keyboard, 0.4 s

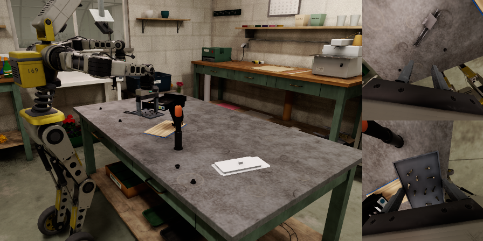R -168 391 1295, 0 100 0, -69 0 -72, 96. L -408 299 1826, 0 100 0, -5 0 -100, 45. Base. Camera 1336, 0 32 95, 100 0 0

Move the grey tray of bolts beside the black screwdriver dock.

R> d18 f38 s39 q1 x10
